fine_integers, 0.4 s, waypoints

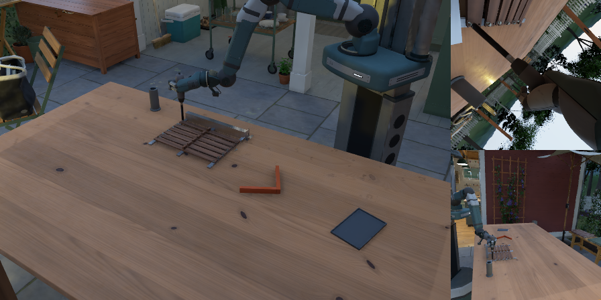R 618 -440 173, 30 -95 -6, 95 30 -7, 0, tips 35 64 102, 20 38 67, 5 36 68. Base. Camera 1239 1015 880, -43 -71 -55, -85 52 -1
61783,-43961,17332,9739,14331,-10121,0,3507,6414,10247,2005,3818,6739,536,3588,6846,0,0,0

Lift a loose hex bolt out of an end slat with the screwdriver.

62084,-43924,17491,9780,14369,-10104,0,3481,6581,10196,2084,4523,5744,588,4382,5838,4,1,4
